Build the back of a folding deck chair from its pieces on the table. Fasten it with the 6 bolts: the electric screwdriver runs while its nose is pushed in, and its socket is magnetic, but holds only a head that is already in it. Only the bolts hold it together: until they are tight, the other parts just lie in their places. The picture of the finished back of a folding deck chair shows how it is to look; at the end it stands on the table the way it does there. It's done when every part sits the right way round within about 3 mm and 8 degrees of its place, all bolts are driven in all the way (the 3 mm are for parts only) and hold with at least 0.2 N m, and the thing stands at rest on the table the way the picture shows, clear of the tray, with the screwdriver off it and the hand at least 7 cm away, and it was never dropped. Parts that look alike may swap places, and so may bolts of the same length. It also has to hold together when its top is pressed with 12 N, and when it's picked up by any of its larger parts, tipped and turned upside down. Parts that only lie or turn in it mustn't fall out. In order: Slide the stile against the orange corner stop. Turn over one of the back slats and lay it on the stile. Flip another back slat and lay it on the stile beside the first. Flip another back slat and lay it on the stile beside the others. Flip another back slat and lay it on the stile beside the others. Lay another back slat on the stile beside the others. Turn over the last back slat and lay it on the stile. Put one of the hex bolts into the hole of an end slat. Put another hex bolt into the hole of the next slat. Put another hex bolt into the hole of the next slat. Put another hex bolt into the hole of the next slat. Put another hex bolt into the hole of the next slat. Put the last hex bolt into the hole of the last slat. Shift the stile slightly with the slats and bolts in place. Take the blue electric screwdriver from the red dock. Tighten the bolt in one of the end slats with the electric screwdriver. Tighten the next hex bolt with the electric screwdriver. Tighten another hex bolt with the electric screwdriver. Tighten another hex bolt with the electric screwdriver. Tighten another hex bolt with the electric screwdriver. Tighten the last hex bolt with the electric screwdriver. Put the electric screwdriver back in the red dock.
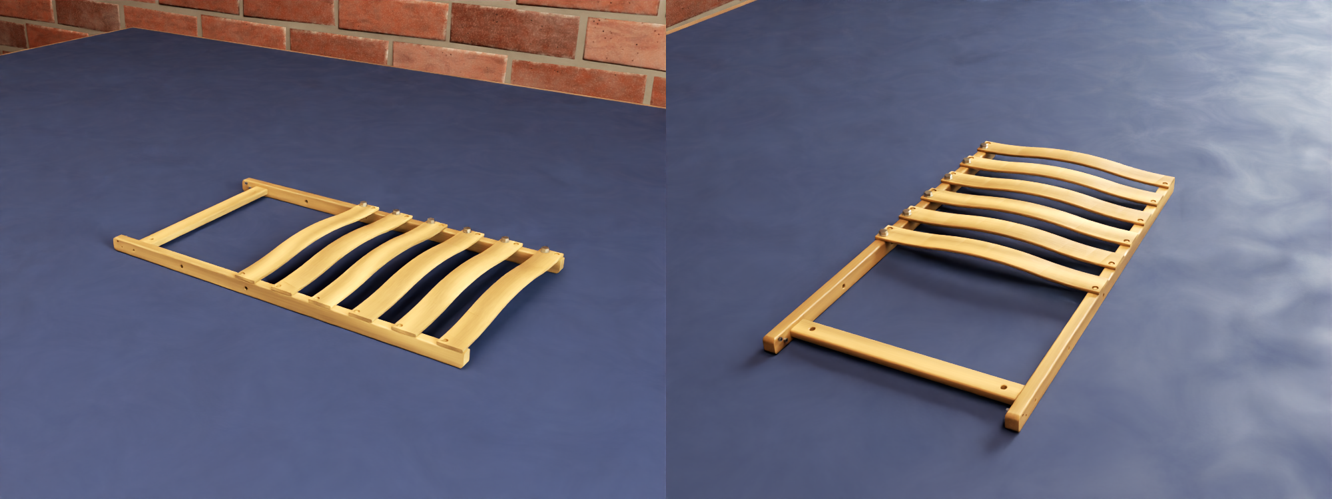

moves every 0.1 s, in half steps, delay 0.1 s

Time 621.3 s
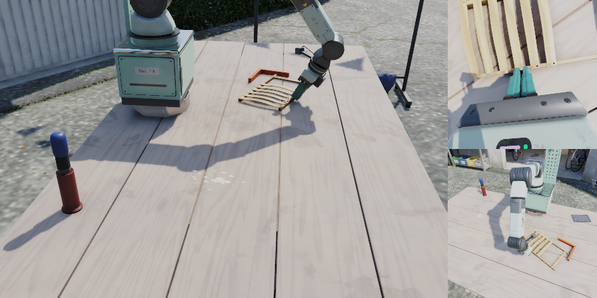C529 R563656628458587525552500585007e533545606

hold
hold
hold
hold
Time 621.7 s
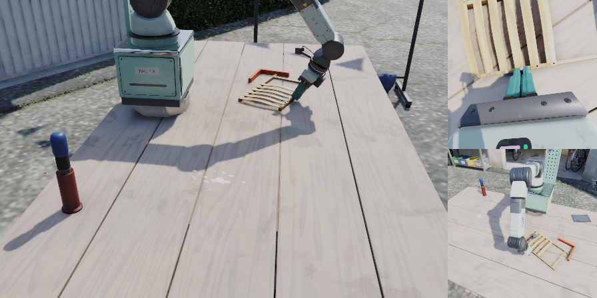C529 R563656628458587525552500585007e533545606

hold
hold
hold
hold
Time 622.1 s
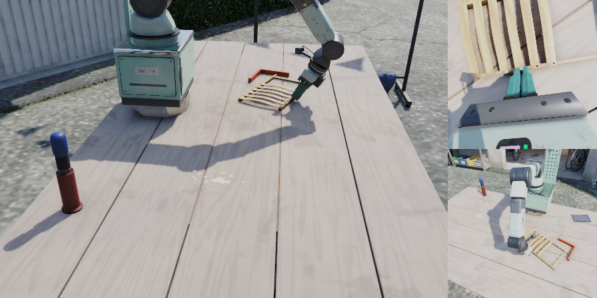C529 R563656628458587525552500585007e533545606

hold
hold
hold
hold
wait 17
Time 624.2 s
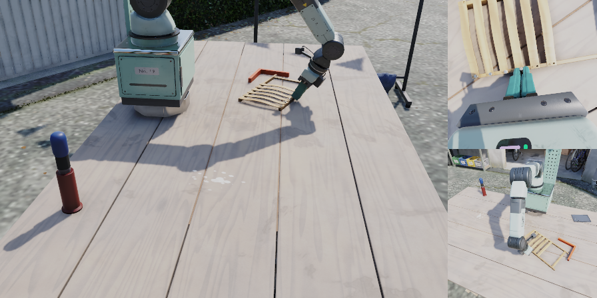C529 R563656628458587525552500585007e533545606

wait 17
R500502500
R499504499
R499504499
R501504499
R501502499
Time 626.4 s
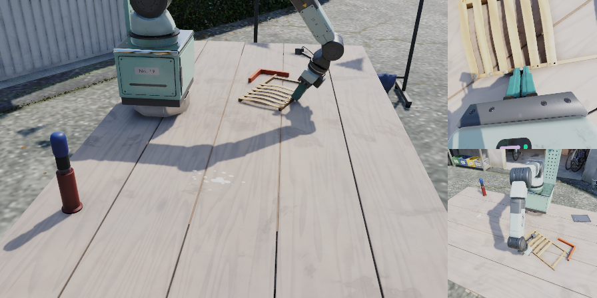C529 R563657628458587526552500585007e533545606

hold
R500500500
hold
hold
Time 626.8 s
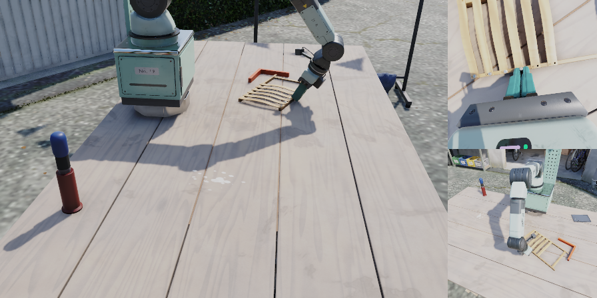C529 R563657628458587526552500585007e533545606

hold
hold
hold
hold
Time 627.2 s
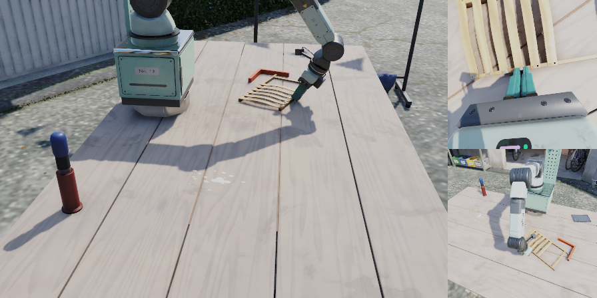C529 R563657628458587525552500585007e533545606

hold
hold
hold
hold
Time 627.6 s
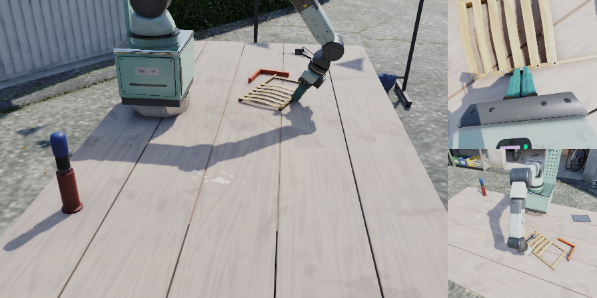C529 R563657628458587525552500585007e533545606

hold
hold
hold
hold
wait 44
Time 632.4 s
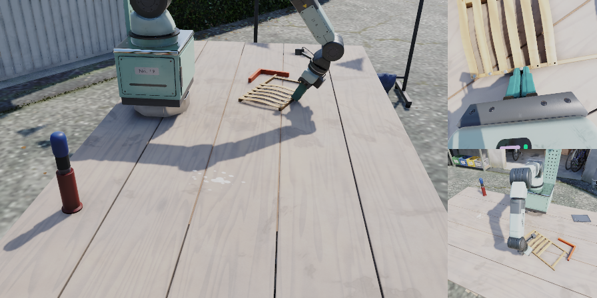C529 R563657628458587525552500585007e533545606

hold
hold
hold
hold
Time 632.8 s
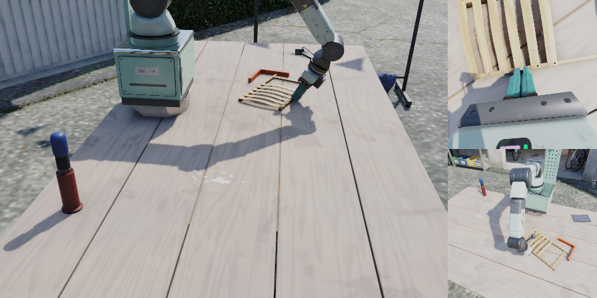C529 R563657628458587525552500585007e533545606

hold
hold
hold
hold
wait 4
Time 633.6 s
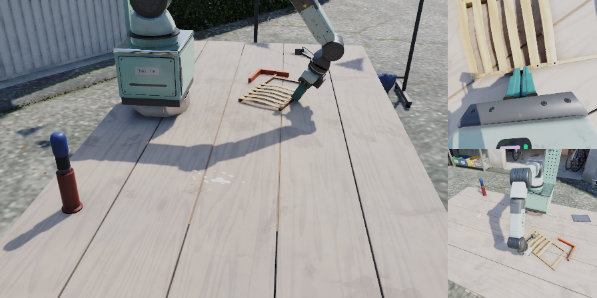C529 R563657628458587525552500585007e533545606

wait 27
R500500500500500500490
hold
R499496499
hold
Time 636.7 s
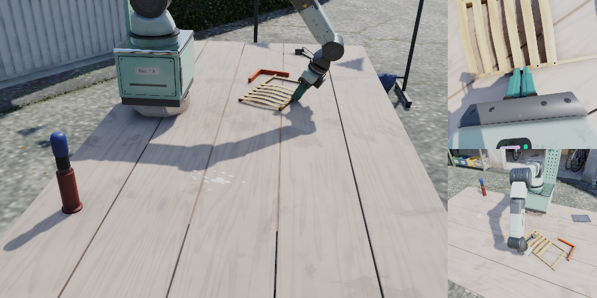C529 R563657628458587525552500585006e533545606

R500498500500500500514
R500500500500500500505
hold
hold
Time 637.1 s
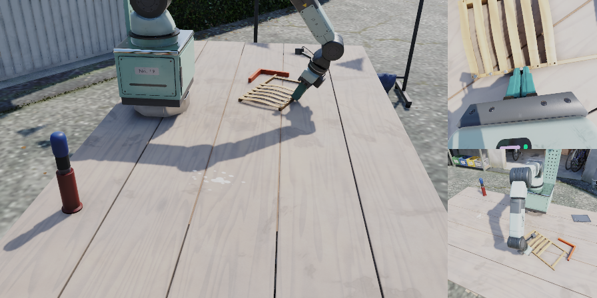C529 R563656628458587526552500585011e533545606

hold
hold
hold
R501490501501500499500
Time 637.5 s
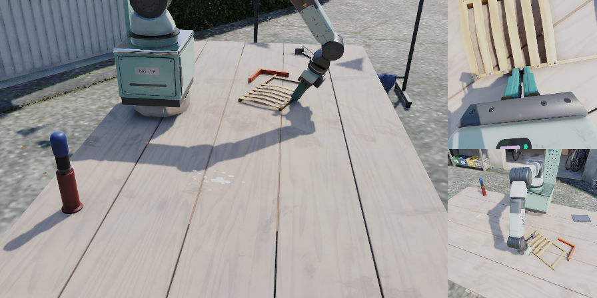C529 R563656628458587526552500585011e533545606

R503476503501498493500
R492468517504496484500
R469468537507494476500
R449470554506492472500
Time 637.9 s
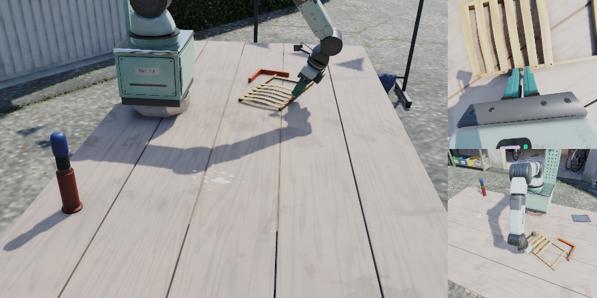C529 R563652629463589526551496586011e531539606

R438474565504492470500
R431480572504492470500
R428486572503492472500
R424488571500492472500
